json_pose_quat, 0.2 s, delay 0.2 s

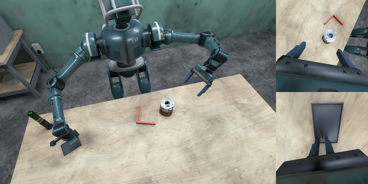R 511 -421 19, 0 0 -100, -83 -56 0, 19. L 443 321 269, 13 -48 -87, -97 -26 0, 104. Base. Camera 873 -53 907, -59 8 -80, 21 98 -5
{"right": {"position": [0.511, -0.421, 0.019], "rotation": [0.000, 0.884, -0.467, 0.002], "gripper": 0.019}, "left": {"position": [0.443, 0.321, 0.269], "rotation": [0.156, 0.767, -0.587, 0.206], "gripper": 0.104}, "base": [0.000, 0.000, 0.000]}

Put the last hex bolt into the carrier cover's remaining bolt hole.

{"right": {"gripper": 0.000}}
